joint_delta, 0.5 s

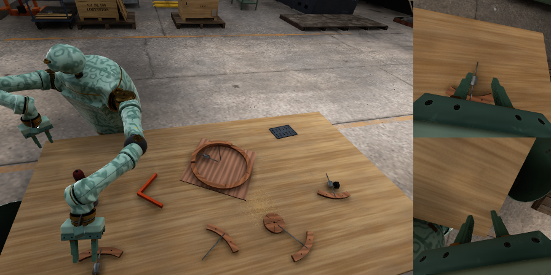R joints 126 13 -89 106 -111 111 -15, 464 3 870, 0 -1 -100, 95 -31 0, 38. L joints 106 50 -65 52 -145 87 6, 755 551 865, 50 25 -83, 51 -86 5, 44. Torso joints 116. Base. Camera 865 965 1631, -70 -27 -66, -42 91 6

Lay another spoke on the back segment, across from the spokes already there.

L434483504471483405549500 B500500500
